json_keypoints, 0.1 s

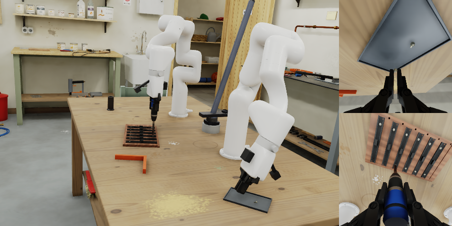R 368 61 174, 1 -1 -100, 5 -100 1, 31. L 257 689 56, 42 -4 -90, 14 99 2, 6. Camera 874 1490 560, -37 -89 -27, -93 36 7
{"right": {"points": [367.1, 62.2, 294.2, 366.6, 86.9, 174.0, 369.1, 35.7, 174.4]}, "left": {"points": [206.0, 693.9, 164.2, 258.7, 701.6, 55.9, 255.2, 676.0, 55.4]}}

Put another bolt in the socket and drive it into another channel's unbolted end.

{"right": {"points": [367.2, 62.0, 295.0, 367.4, 71.1, 175.0, 368.4, 51.2, 175.1]}, "left": {"points": [225.7, 674.0, 165.2, 274.8, 661.3, 55.8, 263.6, 640.4, 55.8]}}
